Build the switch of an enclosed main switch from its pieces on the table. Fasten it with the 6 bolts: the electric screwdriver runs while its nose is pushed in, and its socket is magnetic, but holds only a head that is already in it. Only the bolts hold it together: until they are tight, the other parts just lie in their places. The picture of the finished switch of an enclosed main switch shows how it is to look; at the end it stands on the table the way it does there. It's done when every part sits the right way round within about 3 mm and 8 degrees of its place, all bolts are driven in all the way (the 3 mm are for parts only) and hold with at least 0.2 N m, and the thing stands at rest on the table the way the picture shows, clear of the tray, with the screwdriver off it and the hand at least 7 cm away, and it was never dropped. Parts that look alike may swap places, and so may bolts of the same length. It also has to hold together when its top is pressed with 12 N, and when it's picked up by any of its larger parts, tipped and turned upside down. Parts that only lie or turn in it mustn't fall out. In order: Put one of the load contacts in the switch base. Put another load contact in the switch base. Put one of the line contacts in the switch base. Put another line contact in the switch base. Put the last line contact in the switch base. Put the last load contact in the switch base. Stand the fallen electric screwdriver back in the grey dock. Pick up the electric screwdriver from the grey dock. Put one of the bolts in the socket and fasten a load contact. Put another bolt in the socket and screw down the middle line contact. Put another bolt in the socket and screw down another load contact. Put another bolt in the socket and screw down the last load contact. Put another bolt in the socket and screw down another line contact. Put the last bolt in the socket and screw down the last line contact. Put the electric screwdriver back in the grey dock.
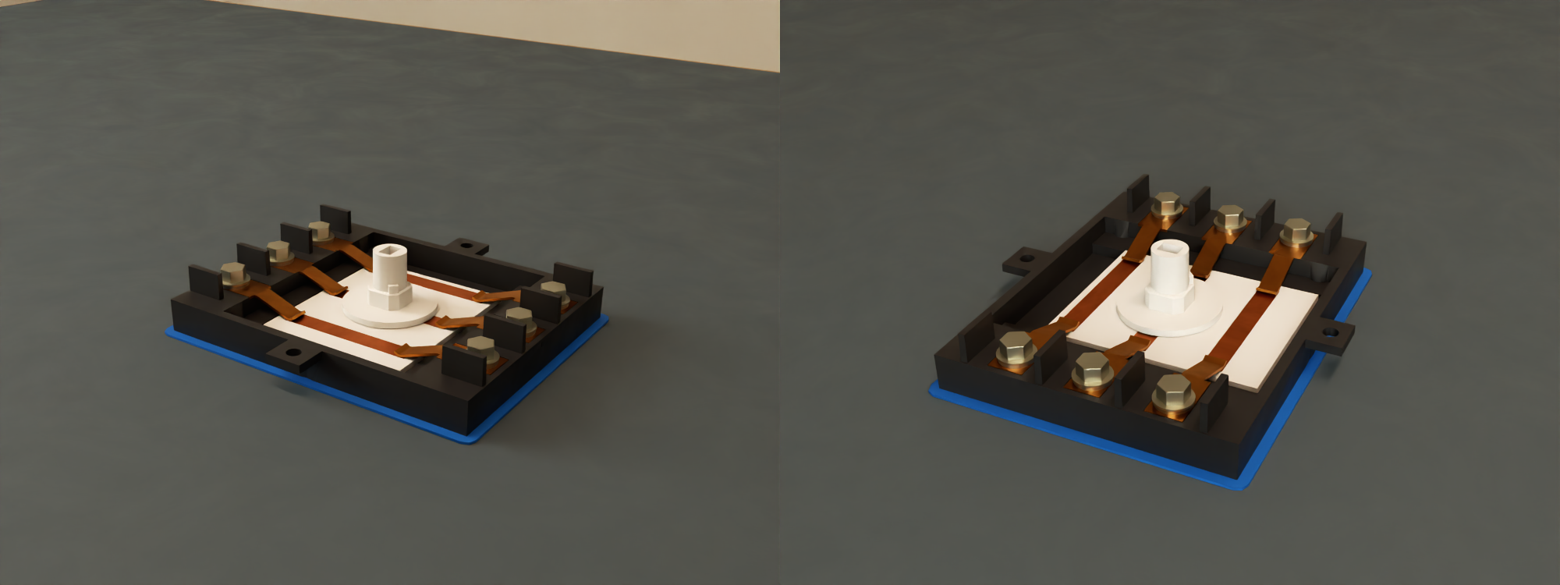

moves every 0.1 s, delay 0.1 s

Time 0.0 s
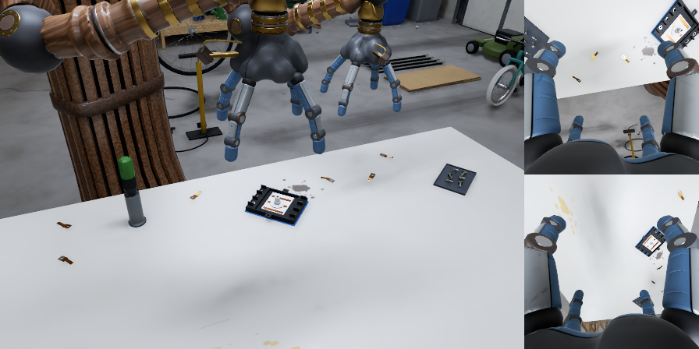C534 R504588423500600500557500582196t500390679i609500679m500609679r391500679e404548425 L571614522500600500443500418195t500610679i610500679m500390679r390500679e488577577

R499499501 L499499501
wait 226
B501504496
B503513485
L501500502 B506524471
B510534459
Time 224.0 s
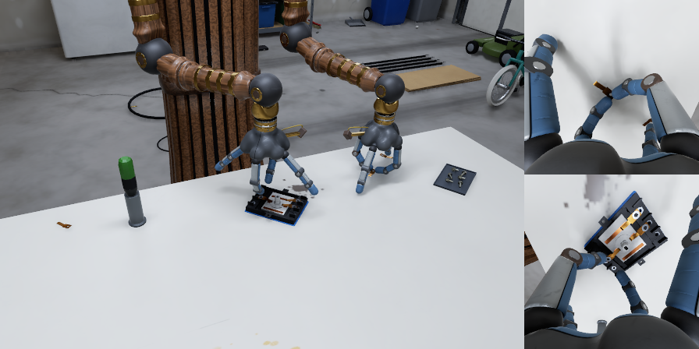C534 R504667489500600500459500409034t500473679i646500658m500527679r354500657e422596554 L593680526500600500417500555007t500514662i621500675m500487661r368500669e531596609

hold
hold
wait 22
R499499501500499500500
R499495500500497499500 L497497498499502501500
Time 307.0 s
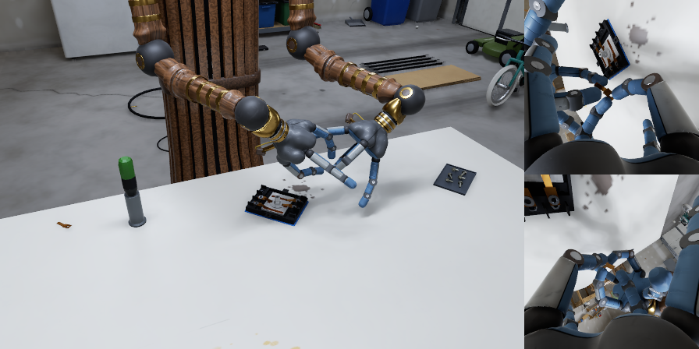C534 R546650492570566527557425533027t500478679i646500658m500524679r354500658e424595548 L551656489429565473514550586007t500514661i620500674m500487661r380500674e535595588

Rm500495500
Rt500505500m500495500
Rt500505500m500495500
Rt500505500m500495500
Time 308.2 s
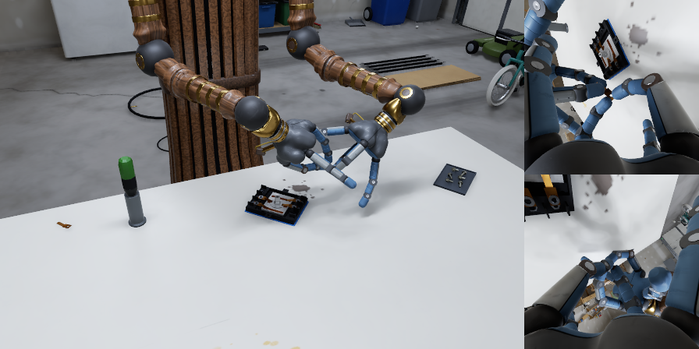C534 R546650492570566527557425533000t500492679i646500658m500510680r354500658e424595548 L551656489429565473514550586007t500514661i620500674m500487661r380500674e536595588

Ri491500507m500489493r508500507
Rt500508496i490500508m500489494r508500506
Rt500508496i493500505r508500506
Ri496500502r508500506
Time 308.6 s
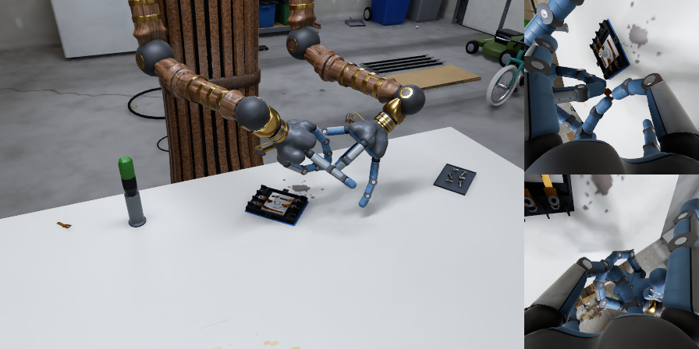C534 R546650492570566527558425533000t500492678i632500669m500509678r364500666e424595548 L551656489429565473514550586007t500514661i620500674m500487661r380500674e536595588

Ri498500501r508500505
Ri496500502
Ri493500504r503500502
Rr505500503
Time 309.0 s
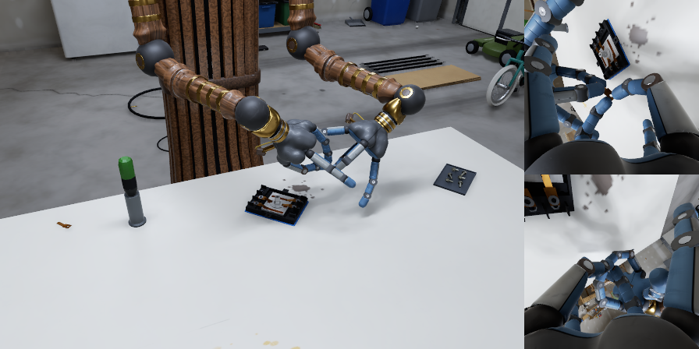C534 R546650492570566527558425533000t500492678i628500671m500509679r373500672e424595548 L551656489429565473514550586007t500514661i620500674m500487661r380500674e536595588

Ri494500503r505500503
Ri495500502r503500501
Ri496500502r501500500
Ri495500502r502500501
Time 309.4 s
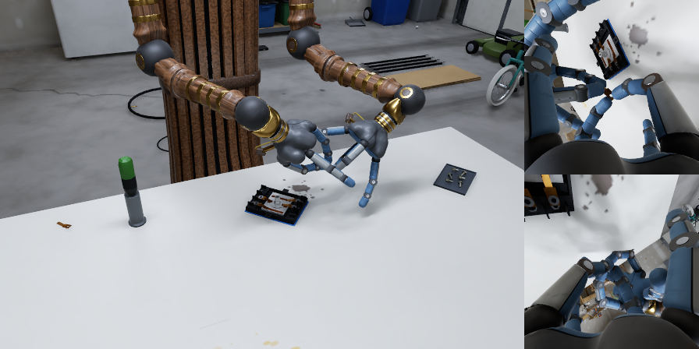C534 R546650492570566527558425533000t500492678i620500675m500509679r377500674e424595548 L551656489429565473514550586007t500514661i620500674m500487661r380500674e536595588

Ri496500502r504500502
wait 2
Ri499500500r503500501
hold
Rr503500501
Rr502500501
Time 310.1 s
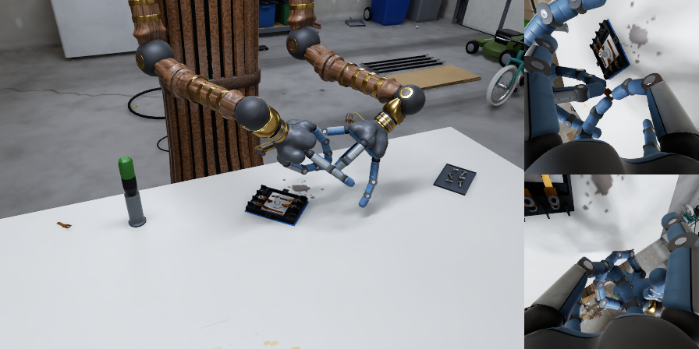C534 R546650492570566527558425533000t500492678i615500677m500509679r384500677e424595548 L551656489429565473514550586007t500514661i620500674m500487661r380500674e536595588

hold
Rm501489493
hold
hold
hold
hold
hold
Rm501489494
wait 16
Lt500499499m500501499
Lt500501500m500501500
Lm500499500
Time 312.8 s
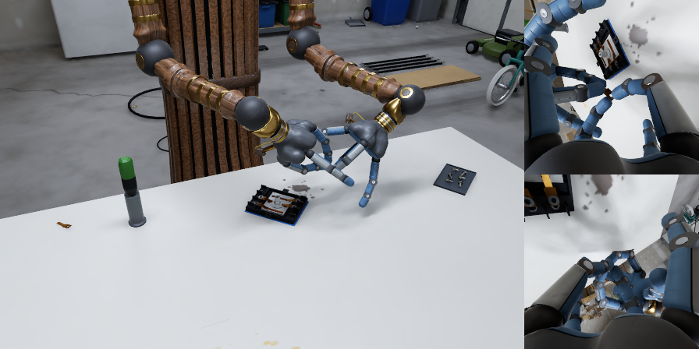C534 R546650492570566527558425533000t500492678i615500677m500509679r384500677e424595548 L551656489429565473514550586007t500514661i620500674m500487661r380500674e536595588

Lt500502500m500498500
Lt500503500m500497500
Lt500503500m500496500
Lt500503500
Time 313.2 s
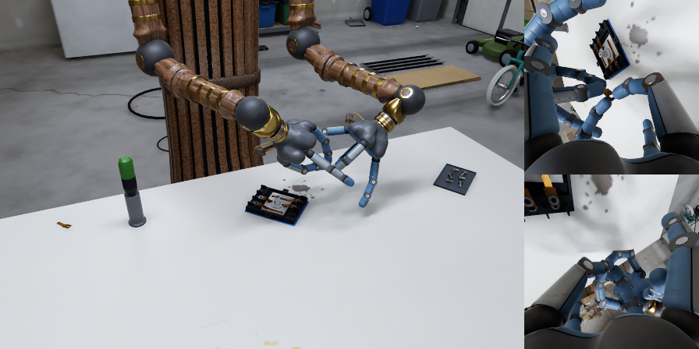C534 R546650492570566527557425533000t500492678i615500677m501509679r384500677e424595548 L551656489429565473514550586012t500517661i620500674m500485661r380500674e535595588

Li505500498m500497501r495500498
Lt500503501i513500493m500496501r485500492
L500498501i516500491m500496502r481500489
L504495503t500502501i516500489r483500488
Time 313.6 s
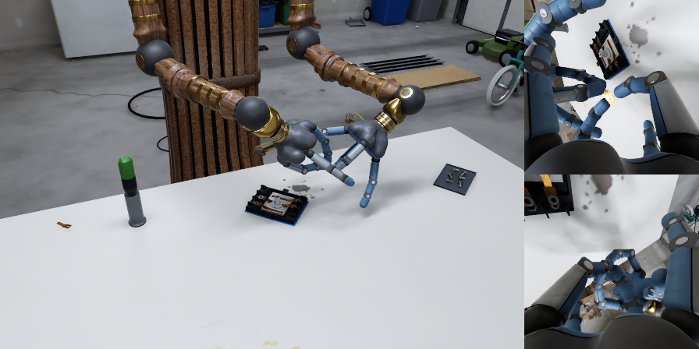C534 R546650492570566527557425533000t500493678i615500677m501508678r384500677e424595548 L551656489429565473514550586019t500520661i628500671m500481661r371500670e535595588

L508490504t500501501i513500490m500498501r489500491
R498499500499500500500t500508495 L513486506501499500500i509500492
R496499500498500501500 L517484509504497500500i506500495r497500498
R490501498496499504500 L520487512510492499500t500501500m500499500
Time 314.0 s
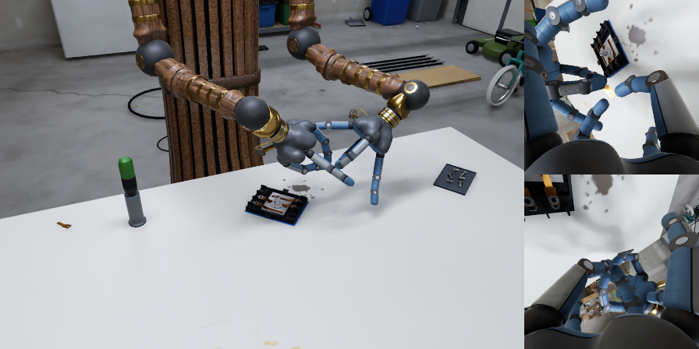C534 R545650492570566526558425533000t500493678i615500677m501508678r384500677e424596549 L556652491430566473512549587023t500521663i643500660m500479663r361500664e536595587

R480503496492499509500m499490494 L522491513517486498500m500499500r495500496
R470504494488498513500 L523496514522481497500t500501500m500498500r495500495
R462506491484497517500 L523499515524477496500
R459506489482497520500 L523500516524474496500t500501500r497500497
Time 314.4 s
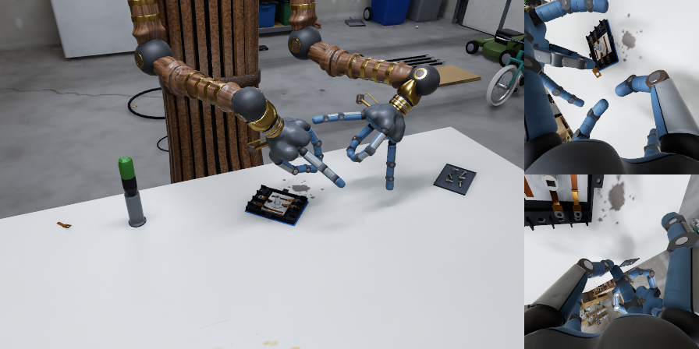C534 R535653489559579518567441545000t500493678i615500677m501508678r384500677e421596553 L567649497438575476491523597025t500522663i646500658m500478663r357500660e537595588

R458506490483496521500 L522500516524473495500r495500496
R458508490483496521500 L522500516523472494500t500502500m500499500r495500496
R458509489483496521500 L522500516521471494500t500501500
R458510488484495522500 L522500516519470493500t500501500m500499500
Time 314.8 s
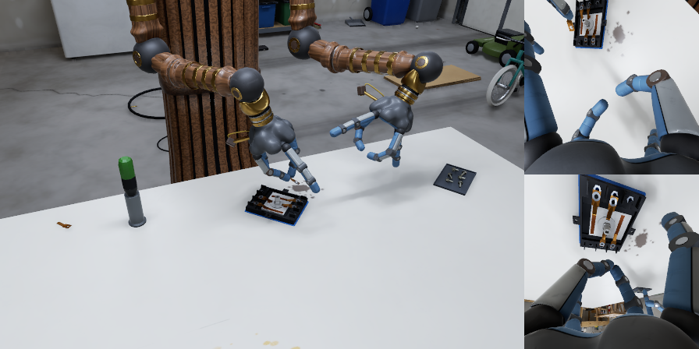C534 R515657483531595497577477560000t500493678i615500677m501508678r384500677e418596559 L578650505454587482450491586027t500524663i646500658m500477663r354500658e536595590

R458511489484495523500 L523501516518470493500m500499500
R458511489485496523500 L522501516517469492500t500501500m500499500
R459510488485496523500 L522500516515468491500m500499500
R459510489485496524500 L522500516514467491500t500501500m500498500
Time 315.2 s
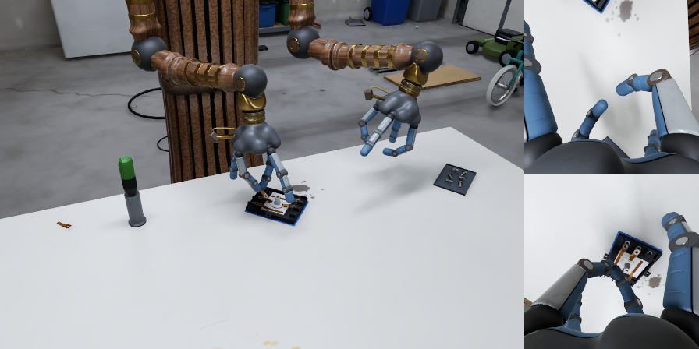C534 R496662477500597476573516566000t500493678i615500677m501508678r384500677e416596563 L590651512471595489414479547029t500525663i645500658m500476663r355500659e536596592

R458511489486496524500 L523500516512467491500t500501500
R460512489487496523500 L523500515510467490500t500501500
R464512489488497521500 L523500515509467489500t500501500
R472513492491497517500 L519500514507471490500
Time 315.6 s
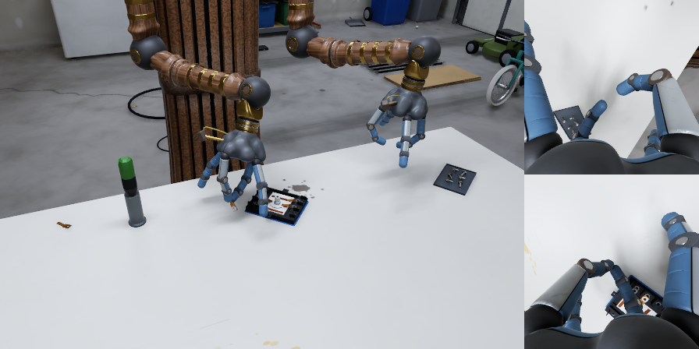C534 R477666471471585456557552564000t500493678i615500677m501508678r384500677e415596564 L601651519489599496401488494032t500526663i645500658m500474663r355500659e535596594

R481516495494498511500 L514500511504478492500
R490516498497499506500 L508500507503486494500
R496515500 L503500503501494497500
R498512500
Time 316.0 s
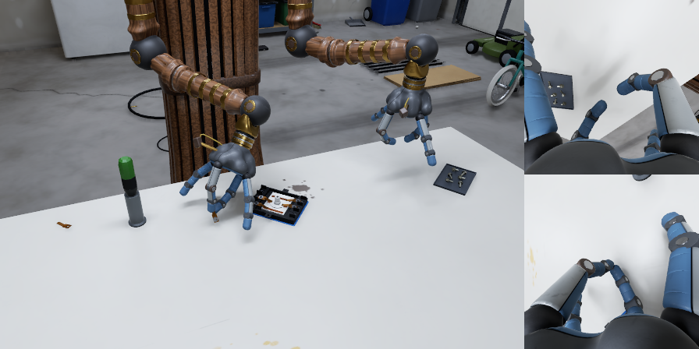C534 R470673469460577450547564561000t500493678i615500677m501508678r384500677e416596563 L608652523500600500406500465033t500526663i645500658m500474663r355500659e535596596

R499509500
R499506501
R500505501
Rt500504498m499495497
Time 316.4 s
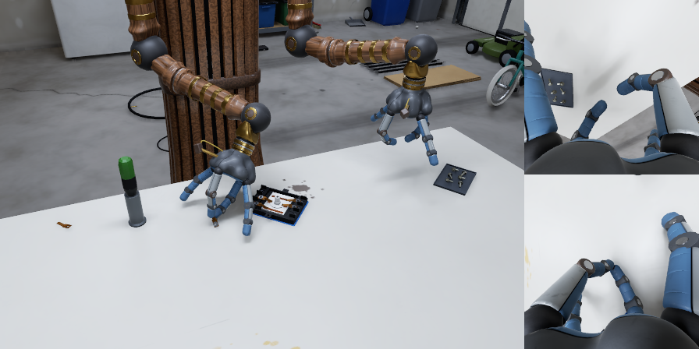C534 R470677469460576450547564560000t500493678i615500677m501508678r384500677e416596563 L608652523500600500406500465033t500526663i645500658m500474663r355500659e534596596

R501501500t500499500m500499500 L499499500
R501499502m500500499
R502498504t500498500m500501499
R503497505t500500499m500499499
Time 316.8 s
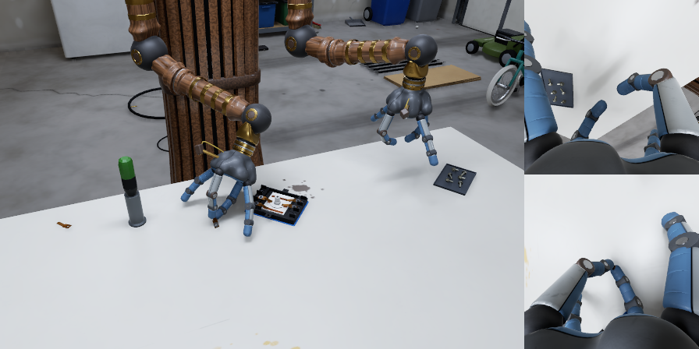C534 R471677469460577450547564561000t500491678i615500677m501510679r384500677e416596563 L608652523500600500406500465033t500526663i645500658m500474663r355500659e535596596

R503497505t500499500m500500499
R503497505t500494500i504500498m500505500r496500498
R504497507t500486501i515500492m500513500r483500491
R505497508t500485501i517500491m500515501r479500488
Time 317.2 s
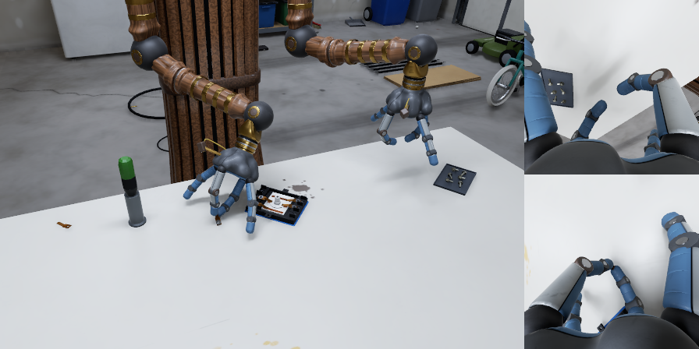C534 R473676471460577450547564561005t500488678i617500676m501512678r383500677e416596563 L608652523500600500406500465033t500526663i645500658m500474663r355500659e534596596

R506497509t500490501i521500487m500511501r480500487
R506494510i517500488r487500490
R506489510i512500491r490500492
R506484510502501498500i508500494m499500500r493500494
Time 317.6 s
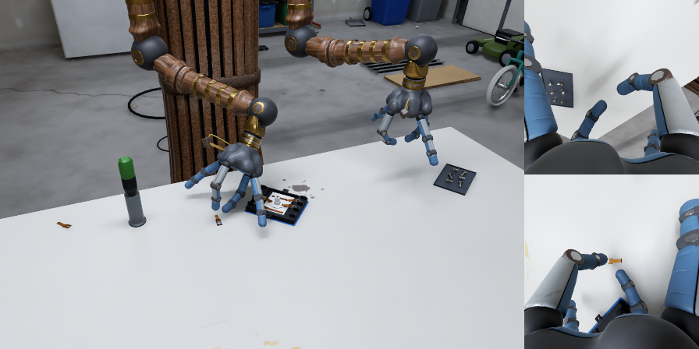C534 R476674476460577450547564561030t500476679i640500662m501525679r360500663e416596563 L608652523500600500406500465033t500526663i645500658m500474663r355500659e534596596

R505482512506501495500r495500496
R505485516511500491500t500499500m500501500
R505490519516500488500
R505497521519500485500m500501500
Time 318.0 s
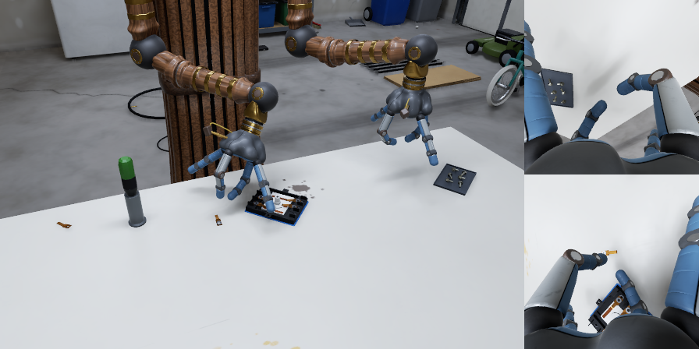C534 R479667482468586460553551568031t500475679i646500658m500525679r354500657e413596567 L608652523500600500406500465033t500526663i645500658m500474663r355500659e534596596

R505505522520500484500t500499500
R504513522519500485500t500499500m500501500
R505519520518500486500
R504519516515501488500
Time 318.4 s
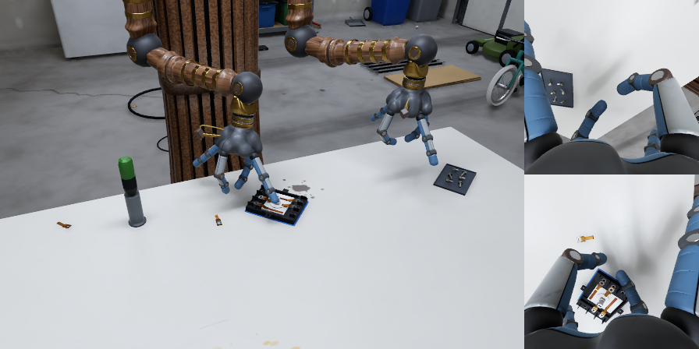C534 R482671493489599487561517578033t500474679i646500658m500526679r354500658e411596571 L608652523500600500406500465033t500526663i645500658m500474663r355500659e535596596

R502514510510501492500
R500508506505500496500
R499503502502500498500
R499501501
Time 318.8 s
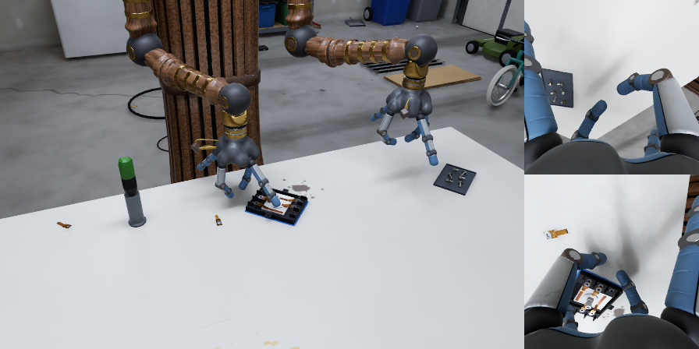C534 R484676497499600499562501579033t500474679i646500658m500527679r354500658e411596571 L608652523500600500406500465033t500526663i645500658m500474663r355500659e534596596

hold
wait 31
Rt500496501m500504501
Rt500476507m500524507
Rt500446507m500554507
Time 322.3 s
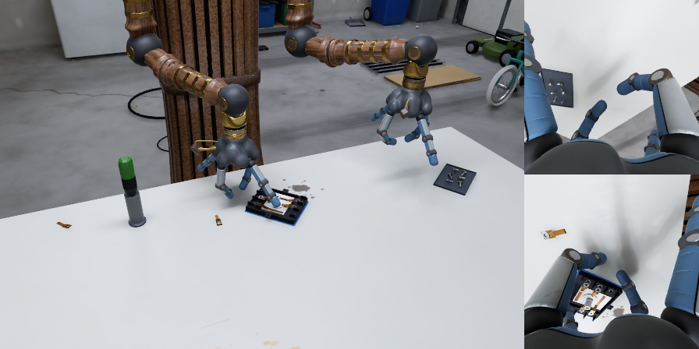C534 R484677497500600500562500578037t500471680i646500658m500528679r354500658e411596571 L608652523500600500406500465033t500526663i645500658m500474663r355500659e534596596

Rt500437502m500572500
Rt500446495m500562493
Rt500465492m500538492
Rt500481495
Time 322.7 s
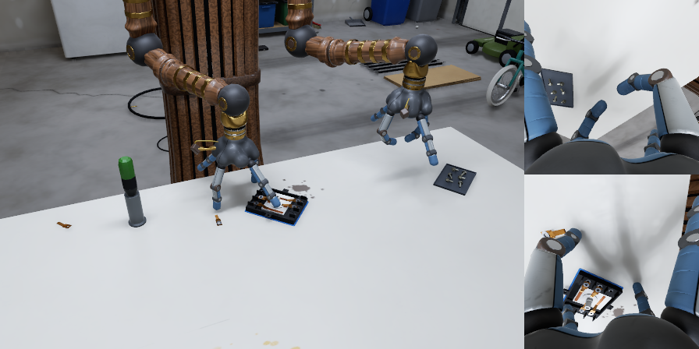C534 R484677497500600500562500578177t500403683i646500658m500600682r354500658e411596571 L608652523500600500406500465033t500526663i645500658m500474663r355500659e534596596

Rt500491497
hold
hold
hold
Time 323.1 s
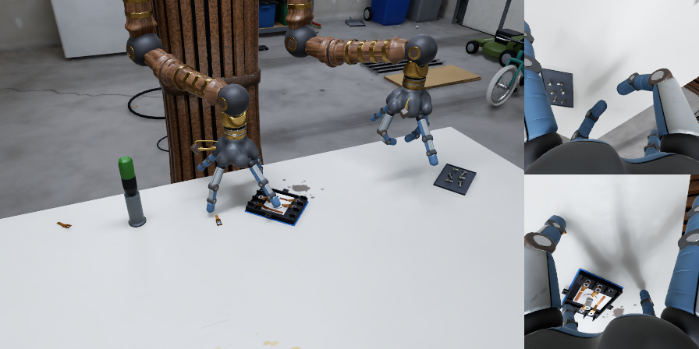C534 R484677497500600500562500578196t500390679i646500658m500610679r354500658e411596571 L608652523500600500406500465033t500526663i645500658m500474663r355500659e534596596

hold
Rt500501500
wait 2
Rt500501500m500500499
R499498500t500503501m500497501
R498497499500501500500t500506502i498500502m500492503r502500502
R497496496500502500500t500514504i495500504m500479506r505500504
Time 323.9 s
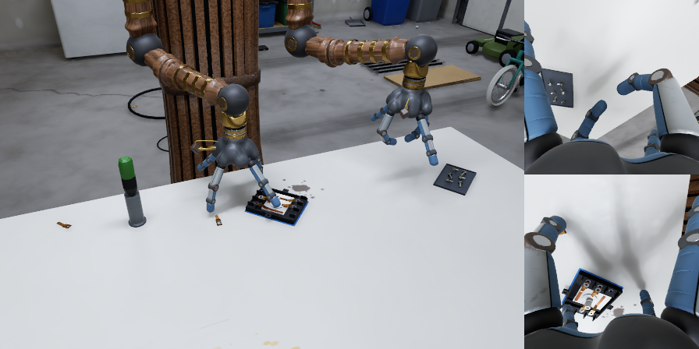C534 R484676497500600500562500578196t500392679i646500658m500608679r354500658e411596571 L608652523500600500406500465033t500526663i645500658m500474663r355500659e534596596

R497494494500503500500t500525505i493500506m500463506r507500506
R496491492500504500500t500522503i492500507m500466504r508500507
R495490492500505500500t500523501i492500506m500465500r508500506
R495491492500506500500t500510499i492500506m500485498r508500506
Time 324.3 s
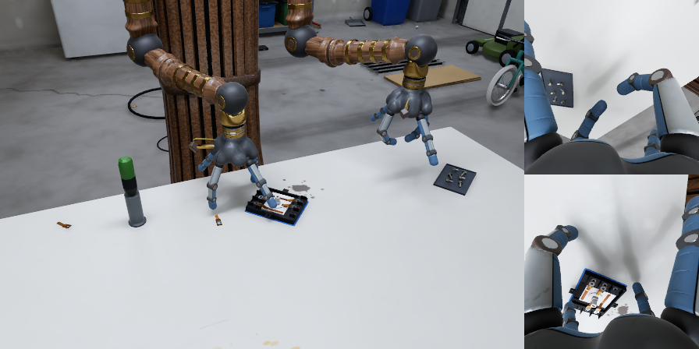C534 R482673494500600500566500575136t500417684i639500664m500573686r361500664e412596570 L608652523500600500406500465033t500526663i645500658m500474663r355500659e534596596

R495492491500506500500t500515497i492500505m500481495r508500506
R495492490500506500500t500501495i510500492m500513494r491500493
R495493490500506500500m500514495r488500491
R496494491500506500500t500497497m500516497r490500492
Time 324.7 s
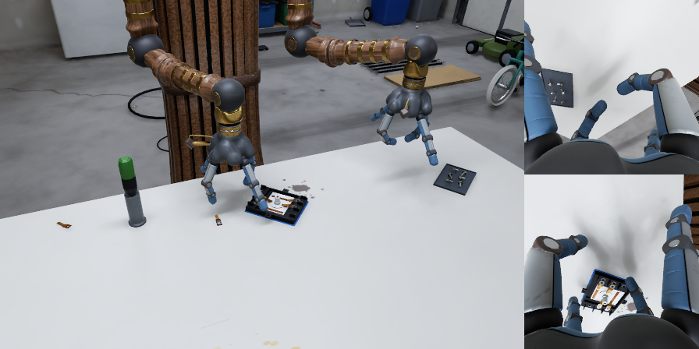C534 R481670489500600500573500568112t500430680i630500670m500561681r367500668e413596568 L608652523500600500406500465033t500526663i645500658m500474663r355500659e534596596

R496494491500505500500i513500489m500502499r489500491
R496495491500505500500t500505500
R495496491500506500500t500504500i507500493m500494499r495500496
R495496491500506500500t500512499i502500498m500483498r502500502
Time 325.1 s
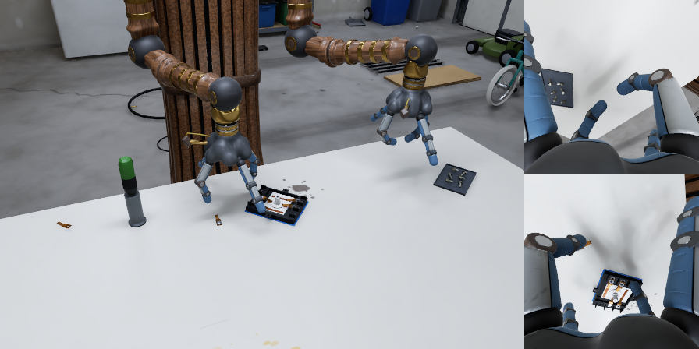C534 R479668485500600500579500561120t500430679i641500662m500569679r355500659e414596566 L608652523500600500406500465033t500526663i645500658m500474663r355500659e534596596

R496496491500506500500t500522496i498500501m500468493r506500505
R496497490500505500500t500523496i495500504m500468493r510500508
R495498490500505500500t500528492i495500504m500464487r509500507
R495498491500506500500t500526495i494500504m500474493r508500506
